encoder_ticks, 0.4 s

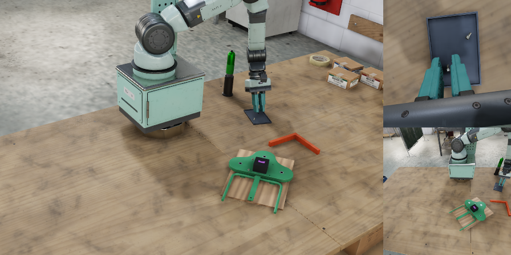R joints -73 60 14 106 -66 38 -22, 124 396 787, 36 -10 -93, -27 -96 0, 17. Camera 1353 -860 1736, -68 51 -52, 57 82 5
1213,2731,2207,3258,1297,2476,1800,17

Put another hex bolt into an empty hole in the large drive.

1211,2741,2201,3254,1289,2470,1805,14
